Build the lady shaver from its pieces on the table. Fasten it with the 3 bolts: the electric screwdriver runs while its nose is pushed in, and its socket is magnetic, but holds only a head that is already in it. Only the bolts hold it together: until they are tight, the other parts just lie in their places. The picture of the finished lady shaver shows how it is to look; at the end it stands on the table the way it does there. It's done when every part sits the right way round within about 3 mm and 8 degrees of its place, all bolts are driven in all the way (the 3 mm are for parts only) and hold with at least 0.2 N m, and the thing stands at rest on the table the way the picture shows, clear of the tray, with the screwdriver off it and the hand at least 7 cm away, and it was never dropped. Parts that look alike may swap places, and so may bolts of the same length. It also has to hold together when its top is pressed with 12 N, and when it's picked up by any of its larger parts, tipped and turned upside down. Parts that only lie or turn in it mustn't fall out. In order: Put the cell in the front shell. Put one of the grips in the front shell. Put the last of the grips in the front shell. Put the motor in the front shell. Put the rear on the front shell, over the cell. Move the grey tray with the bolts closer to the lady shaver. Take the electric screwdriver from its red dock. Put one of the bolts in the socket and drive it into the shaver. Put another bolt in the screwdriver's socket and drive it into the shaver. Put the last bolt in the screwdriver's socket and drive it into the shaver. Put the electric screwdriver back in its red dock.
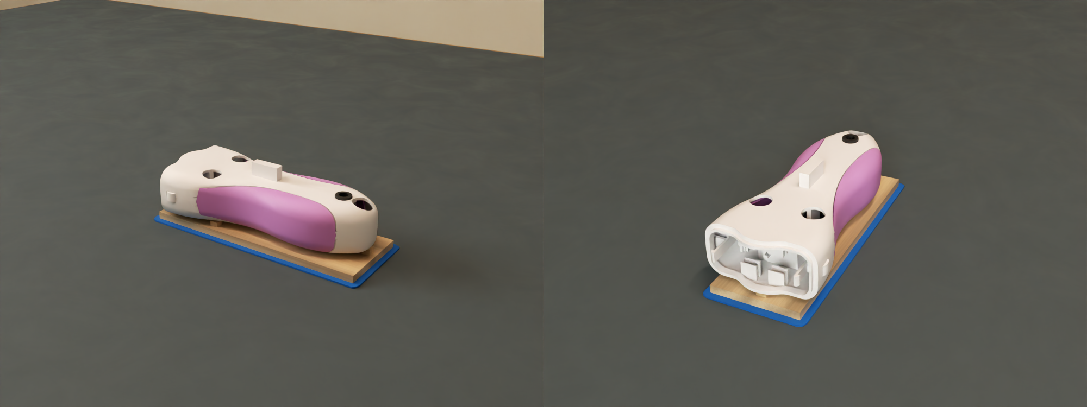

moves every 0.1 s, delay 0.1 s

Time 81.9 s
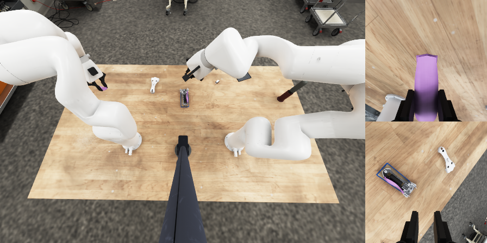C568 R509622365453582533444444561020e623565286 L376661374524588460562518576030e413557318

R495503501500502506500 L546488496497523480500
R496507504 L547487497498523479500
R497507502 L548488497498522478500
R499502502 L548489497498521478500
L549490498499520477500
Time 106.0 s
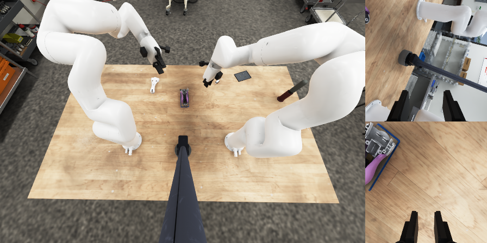C568 R543664383491600498585509552021e588553300 L472624376548534419536408484044e425565334

R516504515498537497500
R517506517499536496500
R518507518499536496500
R518508519499537497500
R518509520499537497500
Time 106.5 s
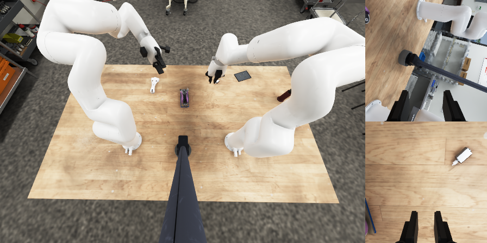C568 R553667392496600499598504483021e576554305 L472624376548534419536408484044e425565334

R516512520500536497500e465508513
R515515521501534497500
R512520518501527498500
R510524514501518499500
R505522506500509499500
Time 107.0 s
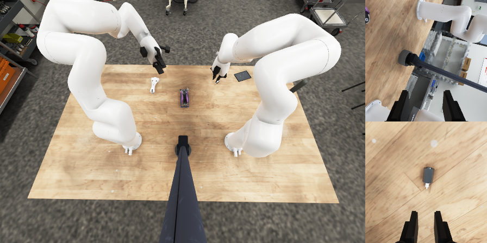C568 R561674402500600500573500432021e561559312 L472624376548534419536408484044e425565334

R502515502
R501507500501500500500
hold
R500500500
hold
